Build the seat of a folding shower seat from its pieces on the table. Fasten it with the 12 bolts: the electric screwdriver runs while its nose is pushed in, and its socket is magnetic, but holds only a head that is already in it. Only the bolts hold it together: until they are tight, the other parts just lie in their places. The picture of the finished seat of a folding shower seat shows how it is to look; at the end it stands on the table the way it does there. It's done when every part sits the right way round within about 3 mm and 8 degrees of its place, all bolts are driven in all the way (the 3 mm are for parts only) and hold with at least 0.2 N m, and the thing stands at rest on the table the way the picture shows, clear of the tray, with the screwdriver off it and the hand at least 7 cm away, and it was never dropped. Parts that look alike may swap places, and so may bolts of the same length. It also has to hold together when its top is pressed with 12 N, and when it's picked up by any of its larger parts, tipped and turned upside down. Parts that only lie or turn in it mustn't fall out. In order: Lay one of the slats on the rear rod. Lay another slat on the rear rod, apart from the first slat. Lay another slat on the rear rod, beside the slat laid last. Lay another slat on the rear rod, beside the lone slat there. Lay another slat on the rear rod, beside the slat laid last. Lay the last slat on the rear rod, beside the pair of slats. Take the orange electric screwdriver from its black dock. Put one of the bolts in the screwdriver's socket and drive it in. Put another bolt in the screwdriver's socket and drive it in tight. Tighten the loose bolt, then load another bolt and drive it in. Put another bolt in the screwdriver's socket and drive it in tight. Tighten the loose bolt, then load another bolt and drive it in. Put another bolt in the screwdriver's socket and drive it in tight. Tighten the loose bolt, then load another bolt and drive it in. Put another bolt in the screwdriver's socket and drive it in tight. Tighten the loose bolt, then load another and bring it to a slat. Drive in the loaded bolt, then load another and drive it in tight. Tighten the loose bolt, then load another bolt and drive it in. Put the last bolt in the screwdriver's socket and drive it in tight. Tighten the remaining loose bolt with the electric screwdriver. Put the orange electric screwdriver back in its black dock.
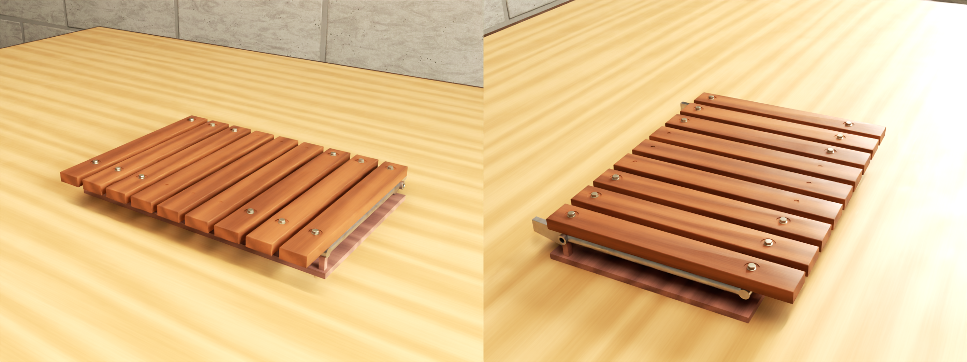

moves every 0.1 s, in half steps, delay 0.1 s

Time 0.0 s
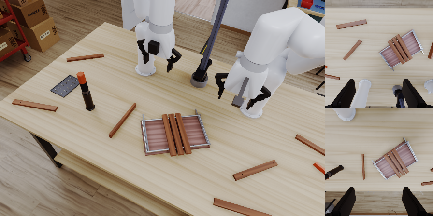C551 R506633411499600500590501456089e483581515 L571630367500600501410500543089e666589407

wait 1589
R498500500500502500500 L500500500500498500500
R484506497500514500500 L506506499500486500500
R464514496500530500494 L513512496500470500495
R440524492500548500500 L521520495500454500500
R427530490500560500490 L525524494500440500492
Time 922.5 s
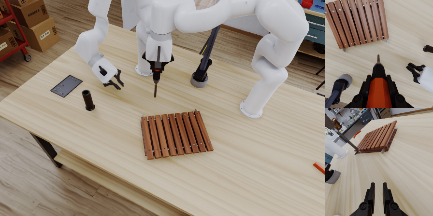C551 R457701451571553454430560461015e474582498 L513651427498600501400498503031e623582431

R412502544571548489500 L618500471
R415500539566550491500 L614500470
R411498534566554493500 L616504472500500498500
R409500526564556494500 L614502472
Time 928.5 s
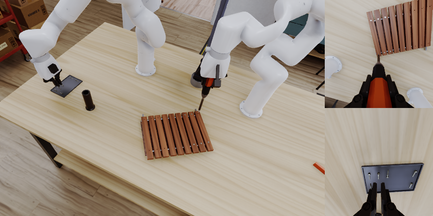C551 R377709455516598494551497586008e456594480 L563657415499600502400499503031e664585449

hold
hold
hold
hold
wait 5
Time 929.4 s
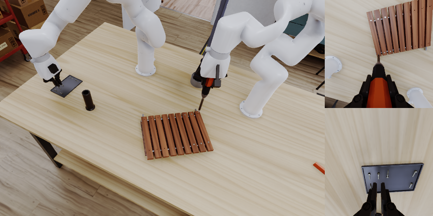C551 R377709455516598494551497586008e456594480 L563657415499600502400499503031e664585449

hold
hold
hold
hold
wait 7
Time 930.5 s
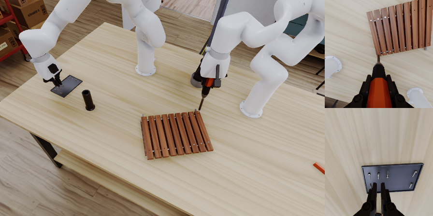C551 R377709455516598494551497586008e456594480 L563657415499600502400499503031e664585449

hold
hold
hold
hold
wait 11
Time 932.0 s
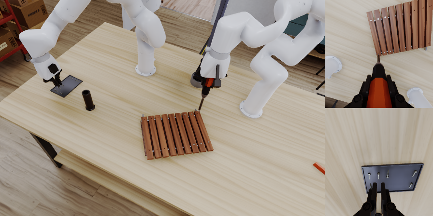C551 R377709455516598494551497586008e456594480 L563657415499600502400499503031e664585449

hold
hold
hold
hold
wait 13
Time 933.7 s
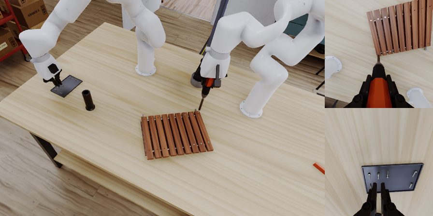C551 R377709455516598494551497586008e456594480 L563657415499600502400499503031e664585449

hold
hold
hold
hold
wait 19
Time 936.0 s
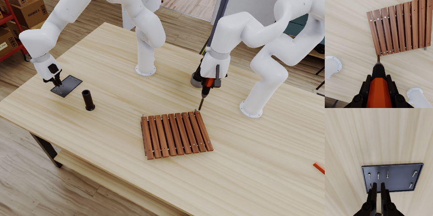C551 R377709455516598494551497586008e456594480 L563657415499600502400499503031e664585449

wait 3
L500500500
L500502500
L500506500
L500506500
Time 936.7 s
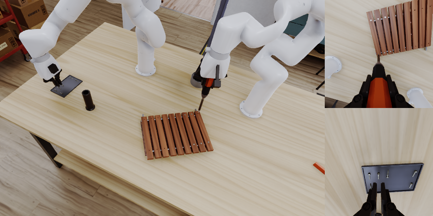C551 R377709455516598494551497586008e456594480 L563658415499600502400499503031e664585449

L500504500
L498502500
L498504502
L500506502
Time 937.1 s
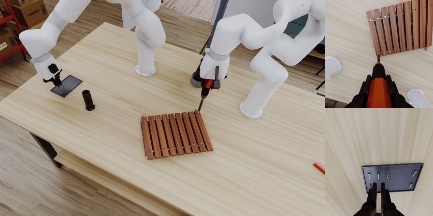C551 R377709455516598494551497586008e456594480 L562660416500600502400500503031e663584449

L500504500
L500502500
L500504500
L500504500
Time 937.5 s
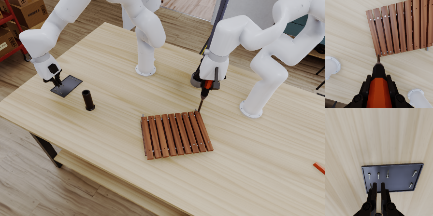C551 R377709455516598494551497586008e456594480 L562661416499600502400499503031e663584449

L500504500
L498504500
hold
L500500500
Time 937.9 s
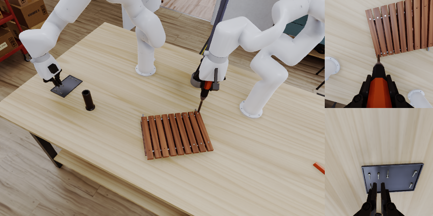C551 R377709455516598494551497586008e456594480 L562662416500600502400500503031e663584449

hold
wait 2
Le505498485
hold
hold
